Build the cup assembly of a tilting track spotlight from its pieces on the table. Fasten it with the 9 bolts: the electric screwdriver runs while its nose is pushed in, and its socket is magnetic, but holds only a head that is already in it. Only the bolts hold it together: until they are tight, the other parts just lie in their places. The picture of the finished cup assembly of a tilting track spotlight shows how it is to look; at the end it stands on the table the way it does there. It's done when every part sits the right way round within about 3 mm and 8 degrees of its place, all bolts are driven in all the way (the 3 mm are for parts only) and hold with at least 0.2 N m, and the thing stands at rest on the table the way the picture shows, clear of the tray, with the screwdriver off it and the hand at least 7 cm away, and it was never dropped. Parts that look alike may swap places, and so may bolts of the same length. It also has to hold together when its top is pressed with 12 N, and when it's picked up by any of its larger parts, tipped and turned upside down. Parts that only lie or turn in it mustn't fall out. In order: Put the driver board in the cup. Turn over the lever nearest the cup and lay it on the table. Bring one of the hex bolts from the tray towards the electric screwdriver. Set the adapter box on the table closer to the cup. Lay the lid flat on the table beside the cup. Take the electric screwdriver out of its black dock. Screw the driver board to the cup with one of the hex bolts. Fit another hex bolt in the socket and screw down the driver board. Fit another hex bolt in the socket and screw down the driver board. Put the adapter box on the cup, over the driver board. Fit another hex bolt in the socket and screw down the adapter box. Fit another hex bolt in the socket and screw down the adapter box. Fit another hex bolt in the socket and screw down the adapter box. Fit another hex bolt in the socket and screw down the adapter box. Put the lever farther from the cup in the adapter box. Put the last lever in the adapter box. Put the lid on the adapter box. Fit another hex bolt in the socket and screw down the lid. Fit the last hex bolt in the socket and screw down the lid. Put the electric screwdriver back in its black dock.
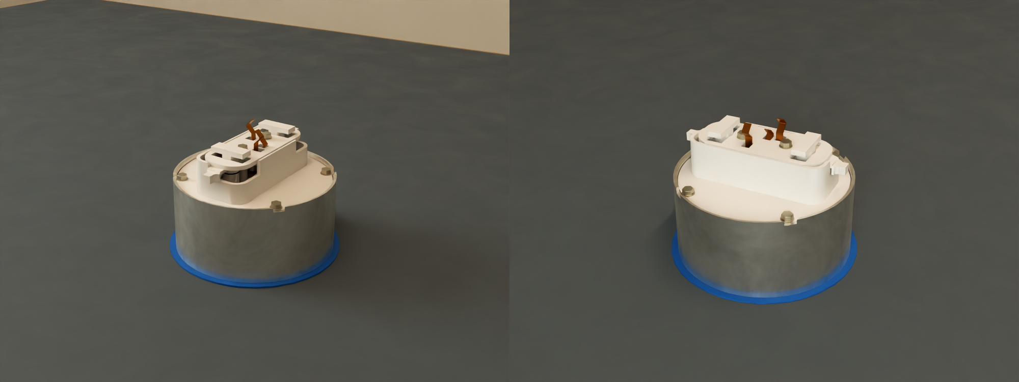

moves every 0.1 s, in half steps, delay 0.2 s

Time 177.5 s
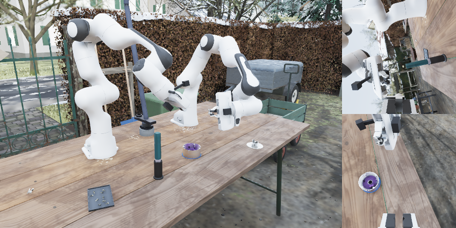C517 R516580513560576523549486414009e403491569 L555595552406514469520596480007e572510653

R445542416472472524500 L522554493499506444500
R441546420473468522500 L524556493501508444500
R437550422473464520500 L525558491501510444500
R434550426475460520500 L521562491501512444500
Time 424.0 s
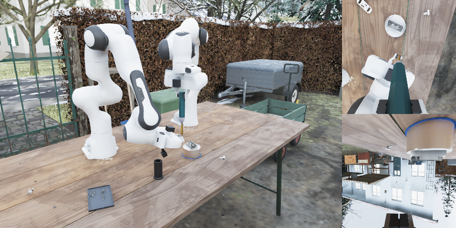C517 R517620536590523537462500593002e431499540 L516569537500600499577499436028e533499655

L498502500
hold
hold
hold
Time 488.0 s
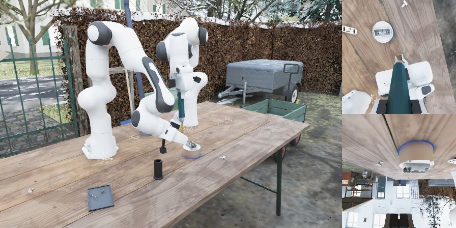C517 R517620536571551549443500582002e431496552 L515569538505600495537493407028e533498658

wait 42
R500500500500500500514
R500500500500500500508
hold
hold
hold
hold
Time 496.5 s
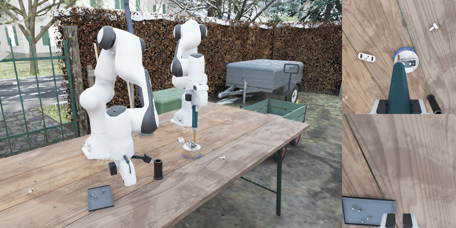C517 R458633454505600502530500405009e449507541 L535594571500600499536499407028e534492679

R449520507500570506500
R447522509500570504500
R445524509500570502500
R445526509500570502500
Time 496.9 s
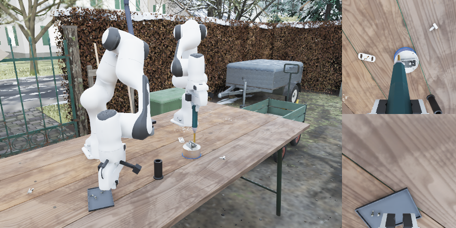C517 R446637455502600500476501403009e453510541 L535594571500600499536499407028e534492679

R445524509502568502500
R449526511502564502500
R455530509500554502500
R465534508500540502500
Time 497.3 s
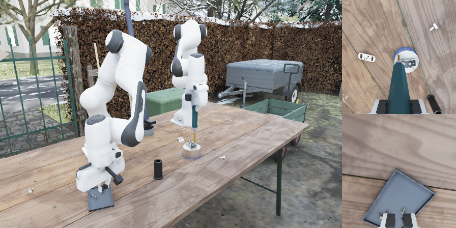C517 R435643457501600500430501428009e457513538 L535594571500600499536499407028e534492679

R478534505500526502500e519528481
R490532503500514500500
R498526502
R498516500
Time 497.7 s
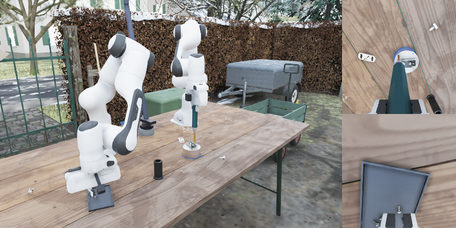C517 R428650459500600500413500450009e460519534 L535594571500600499536499407028e534492679

R502508500
R500502500
hold
hold
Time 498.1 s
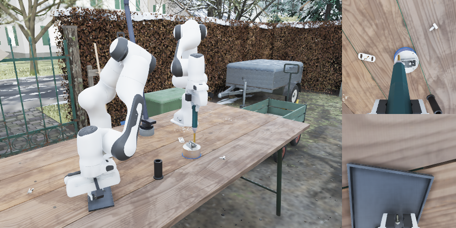C517 R428653459500600500413500451009e461521532 L535594571500600499536499407028e534492679

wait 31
R502504500500502500500
R502506500 L500500502
R500506502 L498502502
R498506502
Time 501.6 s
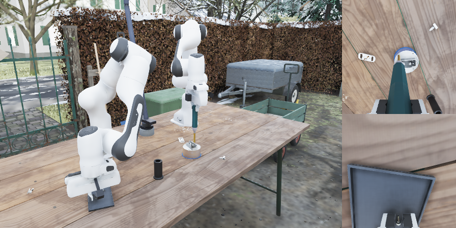C517 R428654459500600500413500451009e461521532 L535595571500600499536499407028e534492679

R498506500 L500500500
hold
R500502500 L500502500
R500504500 L500502500
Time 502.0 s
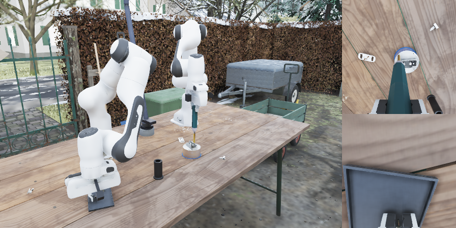C517 R428655459500600500413500452009e462522531 L535595571500600499536499407028e534492679

L500502500
L500500500
hold
hold
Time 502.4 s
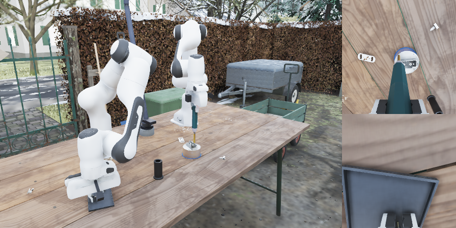C517 R428655459500600500413500452009e462522531 L535596571500600499536499407028e534492678

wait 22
R500500500500500500497
hold
hold
R500500500500500500505
R500500502
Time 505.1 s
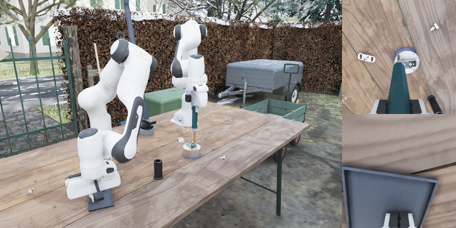C517 R428655459500600500413500452003e462522531 L535596571500600499536499407028e534492678

R498500504
R498500506500500500497
R498500504
hold
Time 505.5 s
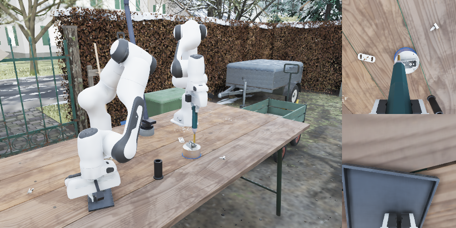C517 R428655459500600500413500452005e462522531 L535596571500600499536499407028e534492678

hold
R500498500
R500496500
R502494500500500500508
hold
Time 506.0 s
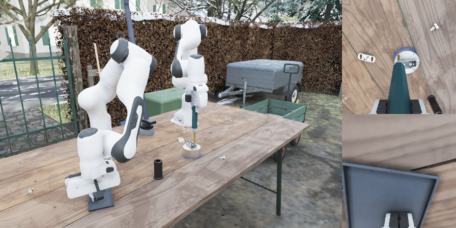C517 R428655460500600500413500452002e461521531 L535596571500600499536499407028e534492678

R500498500
hold
hold
hold
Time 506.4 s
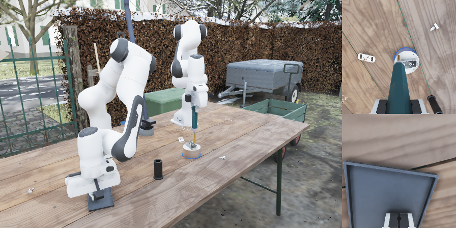C517 R428654460500600500413500452002e461521532 L535596571500600499536499407028e534492678

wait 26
R500498500500500500490
R500492500 L500500500
R502484500
R512474501500492498500 L500500500
R524464499500482496500 L500500500
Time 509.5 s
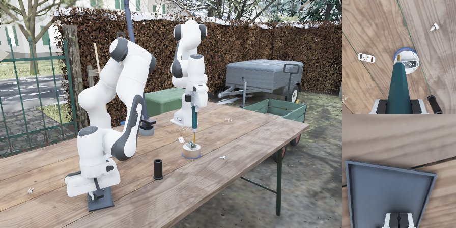C517 R428653460500600500413500452002e461520533 L535596571500600499536499407028e534492678

R542458497502470492500 L500502500
R559458494503458488500 L500504500
R570462494501448484500e471468518 L500506500
R576466497499440480500 L500508502
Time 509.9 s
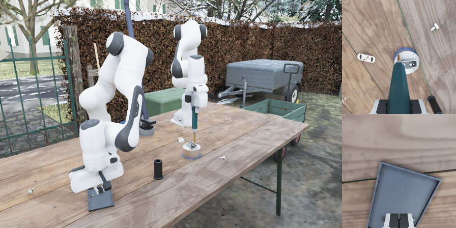C517 R436644459506600501425505434002e455512538 L535596571500600499536499407028e534492678

R580470499499436478500 L500508502
R580472501497436478500 L502508500
R578470505493436478500
R574468509491438475500
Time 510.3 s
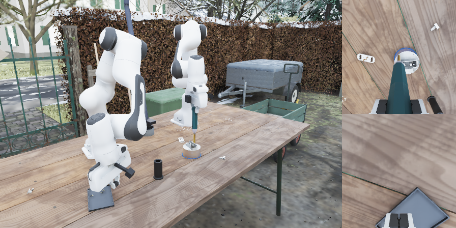C517 R453638459519598507466513407002e448507539 L535597571500600499536499407028e534492678

R571468510489438475500
R571470514487438475500 L500508502
R567472516486440473500
R561474518486440473500 L500508500
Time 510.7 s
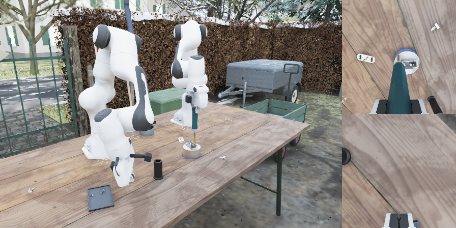C517 R469631461532594511515507401002e441503540 L535597571500600499536500407028e534492677

R559476520484440473500
R559480522480442471500 L502508500
R558482528478444471500e496496508 L502508502
R556482529476446470500
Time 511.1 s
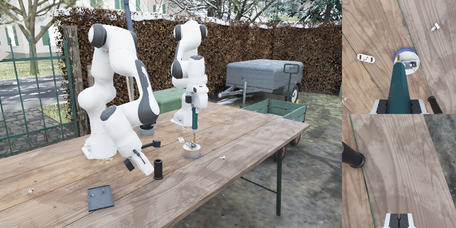C517 R483626466545588517557487419002e438501540 L535597571500600500536500407028e534492677

R554482531474446470500
R550482531474446468500
R548482535472448468500 L500508502
R544484539468450468500
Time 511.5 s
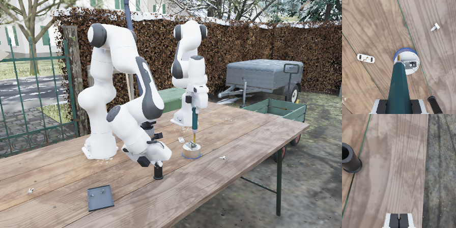C517 R494622472556580521578458453002e437500542 L536597571500600499536500407028e534492677

R541490545466450466500 L500508502500500500500
R539492546466452466500
R535492546464454466500
R531492548462456466500 L500508502
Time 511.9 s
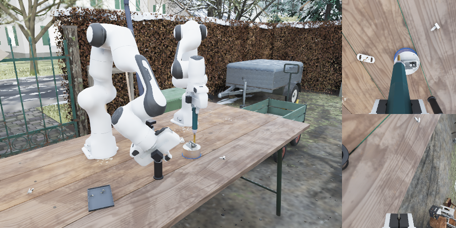C517 R504619482567570525573432497002e435499543 L536597571500600499536500407028e534492677

R529494552462458466500
R527494556460460463500
R522496561458460463500 L498508500
R520500563456462463500
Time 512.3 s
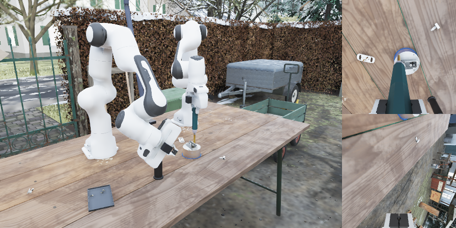C517 R510618493575559529547421540002e434498545 L536598571500600499536500407028e534492677

R520502565456466463500
R520500565456468461500
R518498569454468461500 L500508502
R516500571452470461500 L498508502
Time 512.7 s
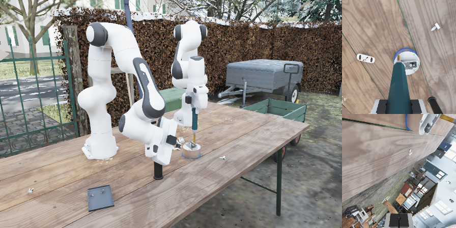C517 R514618507582547532510432573002e433497547 L535598571500600500536500407028e534492677

R512502573452474461500
R510504573452476461500
R508506571454478461500
R504508566458480465500
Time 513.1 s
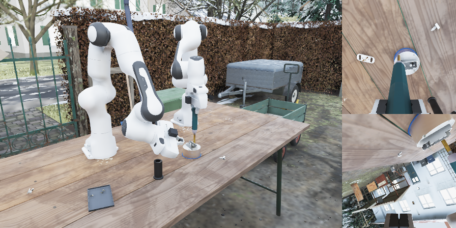C517 R517618522588534534478466591002e434497549 L535598571500600500536499407028e534492677

R499508554466486472500
R497506542473490478500
R499504522487494489500 L500504502
R500500506 L500502502
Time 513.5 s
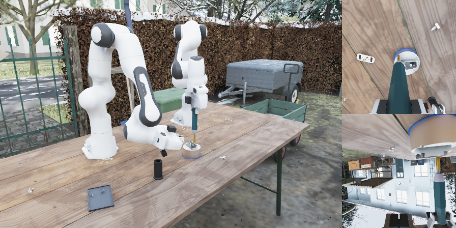C517 R518620534590525536464498593002e437498550 L535598571500600499537500407028e534492677

L500500502
R500500500500500500500 L500500502
hold
hold
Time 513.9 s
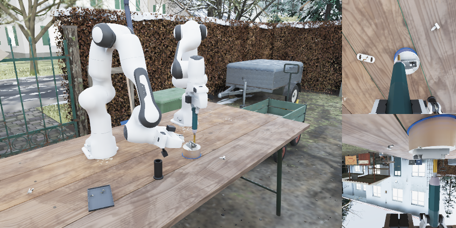C517 R518620535590524536463500593002e437498550 L535597571500600499536499407028e534492677

L500504500
L500508500
hold
L500508502
hold
